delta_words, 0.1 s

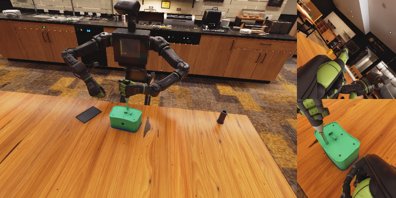R -259 597 847, 45 78 43, 33 31 -89, 0, tips 18 40 106, 19 50 108, 7 43 69, -10 41 62, -21 39 57. L -154 474 801, -87 -8 49, 48 14 87, 0, tips 55 -100 78, 22 -39 74, 5 -35 72, -11 -33 71, -29 -46 78. Base. Camera 748, 3 59 80, 100 -5 0

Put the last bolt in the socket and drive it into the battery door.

R right 0t500501500i501498499m500500500r500500500l500500500 L left 1 down 5 tipaway 1 tipleft 1t500500500i500498497m500497495r499499496l500500499 B500500500
